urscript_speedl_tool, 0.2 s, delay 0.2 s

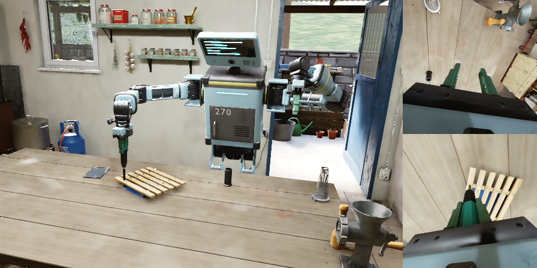R -370 490 1470, 0 100 0, 30 0 95, 29. L 422 250 1359, -10 91 -41, -22 -42 -88, 44. Base. Camera 691, 1 26 97, 100 -3 0

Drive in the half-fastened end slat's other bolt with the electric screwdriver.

speedl(in_tool([0.001, 0.000, 0.003, 0.00, 0.00, 0.00]), a=5) # right
rq_move(254) # right
speedl(in_tool([0.000, 0.000, 0.000, 0.00, 0.00, 0.00]), a=5) # left
rq_move(154) # left
set_base([0.000, 0.000, 0.00])
